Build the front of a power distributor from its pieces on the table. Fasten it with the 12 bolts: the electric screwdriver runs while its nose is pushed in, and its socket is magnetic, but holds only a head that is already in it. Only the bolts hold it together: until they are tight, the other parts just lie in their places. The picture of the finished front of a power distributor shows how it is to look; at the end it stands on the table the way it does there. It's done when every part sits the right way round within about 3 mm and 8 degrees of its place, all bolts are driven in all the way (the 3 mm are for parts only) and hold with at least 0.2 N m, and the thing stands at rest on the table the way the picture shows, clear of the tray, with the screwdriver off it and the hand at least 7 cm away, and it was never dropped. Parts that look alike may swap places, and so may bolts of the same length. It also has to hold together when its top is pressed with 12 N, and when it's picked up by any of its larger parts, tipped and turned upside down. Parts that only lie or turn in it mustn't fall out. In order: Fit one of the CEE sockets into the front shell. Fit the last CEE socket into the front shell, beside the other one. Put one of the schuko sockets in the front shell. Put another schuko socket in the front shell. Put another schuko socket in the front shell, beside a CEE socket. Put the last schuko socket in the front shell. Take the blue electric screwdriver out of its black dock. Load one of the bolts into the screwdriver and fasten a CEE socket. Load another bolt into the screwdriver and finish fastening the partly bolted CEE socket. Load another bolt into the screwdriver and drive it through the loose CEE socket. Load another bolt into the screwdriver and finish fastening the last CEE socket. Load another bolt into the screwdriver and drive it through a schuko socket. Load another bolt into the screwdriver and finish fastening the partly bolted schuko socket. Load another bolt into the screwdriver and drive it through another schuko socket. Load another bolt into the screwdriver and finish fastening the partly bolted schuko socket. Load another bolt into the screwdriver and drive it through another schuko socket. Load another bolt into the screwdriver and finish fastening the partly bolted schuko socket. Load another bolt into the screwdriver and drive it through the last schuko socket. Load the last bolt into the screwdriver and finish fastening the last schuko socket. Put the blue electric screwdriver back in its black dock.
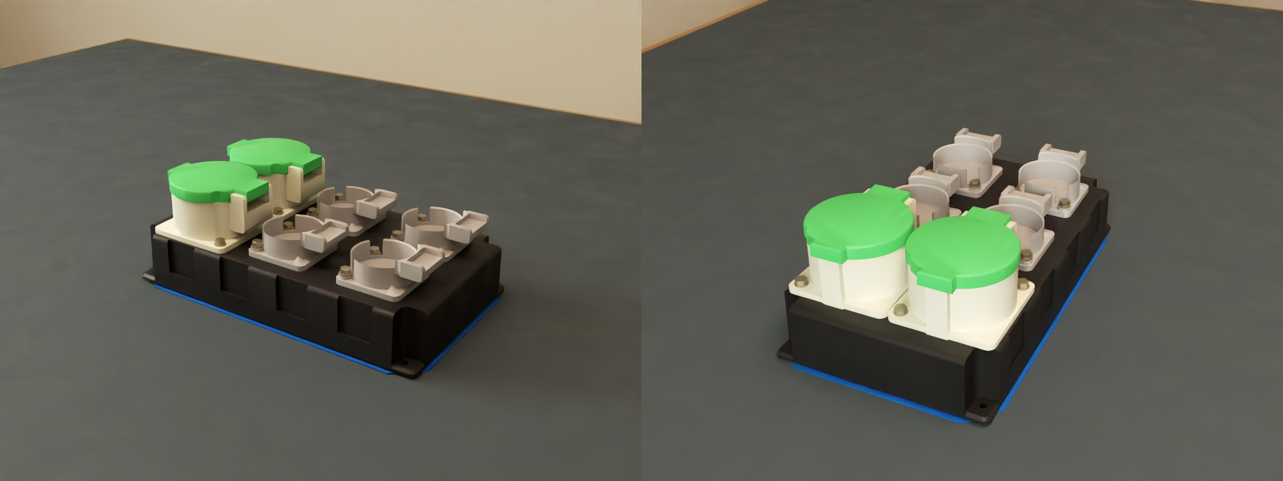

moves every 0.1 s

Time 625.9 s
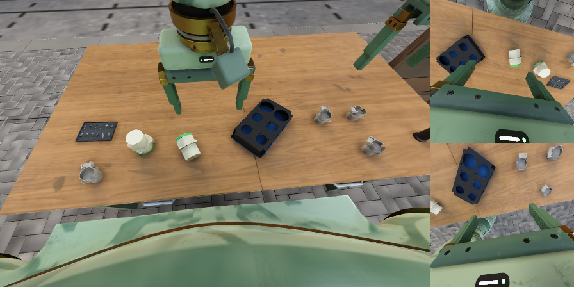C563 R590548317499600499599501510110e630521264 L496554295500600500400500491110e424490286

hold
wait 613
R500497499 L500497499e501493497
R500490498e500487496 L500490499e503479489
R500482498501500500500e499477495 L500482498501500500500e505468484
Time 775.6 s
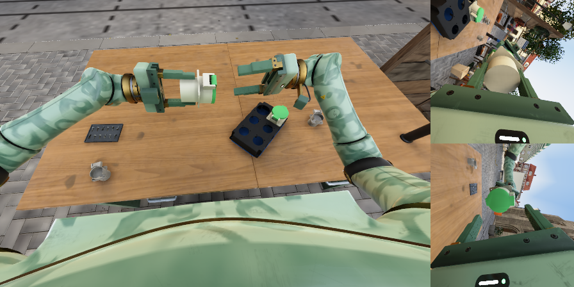C563 R511562322401507491497407464093e597590269 L487565318599508511505403525061e382567262

R493491496498501507500 L512489500508501492500
hold
L501498500501500498500
hold
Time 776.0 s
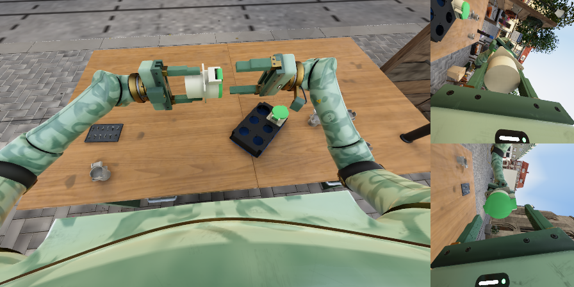C563 R510560321400501491502406466093e595592268 L490562318600500510498401517061e387574262

hold
hold
R500499499
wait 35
R497500499
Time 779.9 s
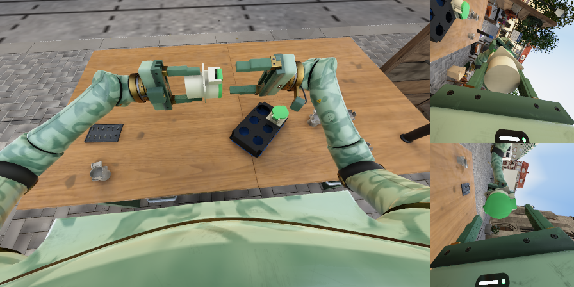C563 R510560321400501491502406466093e595592268 L490562318600500510498401517061e387574262

R492501498
R486502498
R482502498
R480501498
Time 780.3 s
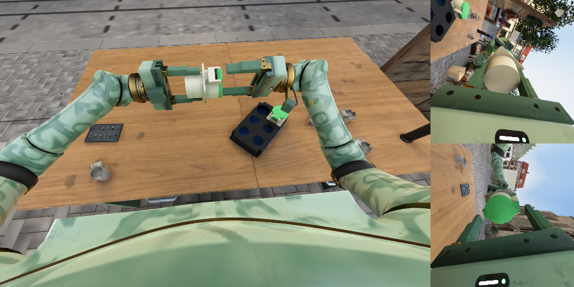C563 R504561321400501491502406466093e592593269 L490562318600500510498401517061e387574262

R481500498500500501500
R485500498
R491500498
R496500499
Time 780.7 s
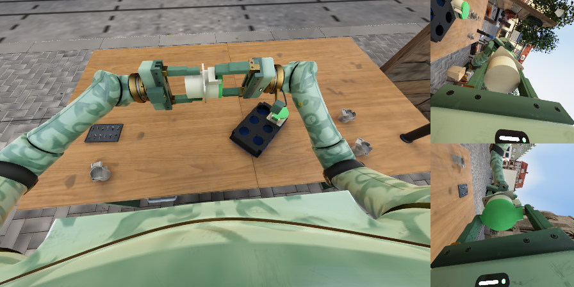C563 R498561320400500491503406466093e588594270 L490562318600500510498401517061e387574262

hold
hold
R500499499501500500460
R500499499500500500460
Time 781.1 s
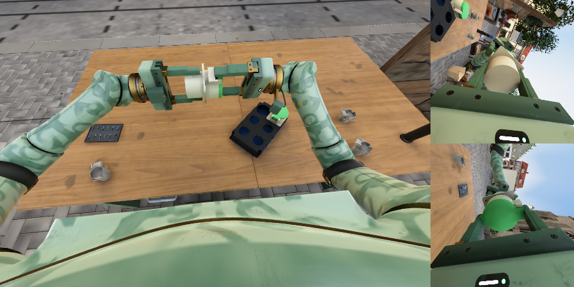C563 R498561320400500491503406465082e587594270 L490562318600500510498401517061e387574262

R500499499500500500460
R500499499500500500490
R500499499500500500490
R500499499500500500490
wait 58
L500500499500500500517
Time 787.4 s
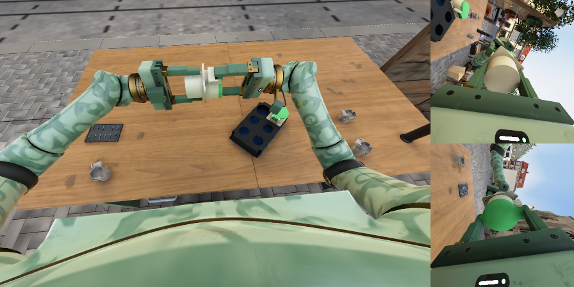C563 R498561320400500491503406465082e587594270 L490562318600500509498401517061e387574262

hold
hold
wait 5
R501499500 L499499500
R503499500 L494498500e499503496
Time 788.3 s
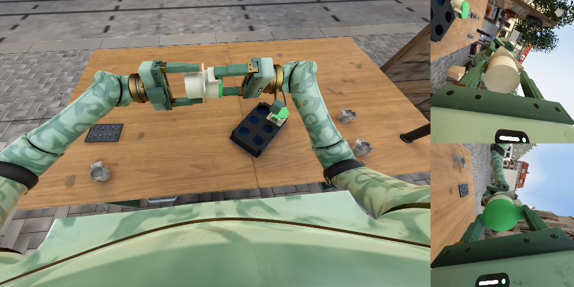C563 R498561320400501491502406465082e587594270 L490562318600500509498402517078e387574262

R507500500 L486499499500500501500e497505492
R514501501501500499500 L474503495500500504500
R522503504501499496500 L464507492499500507500
R528506508503499491500 L457514488499500512500
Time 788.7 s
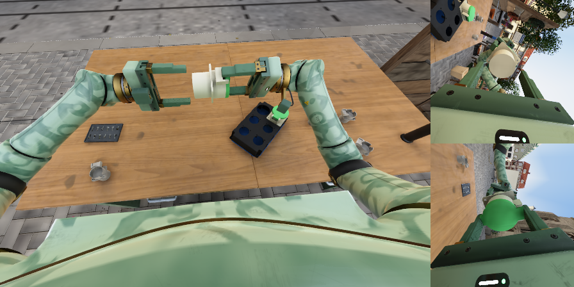C563 R503562321400503491500406465082e592592270 L479563317599505510503402518078e382572256

R530511512504498487500 L456522483498500517496
R530515516506497482500 L455527480498501521500e470466473
R528520519507496478500 L456529478498501522500
R528522521508496476500 L456529479498500523500
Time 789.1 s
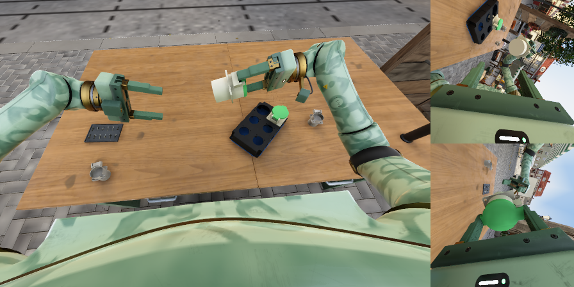C563 R516569327405529488479412457082e601582276 L461574309594532510530407520074e370560245

R529523522507495475500 L456529480497500523496
R530522522507495475500 L455528480497501524500
R530521522507495476500 L453528479497501524500
R531521521507494475500 L451529479497500524500
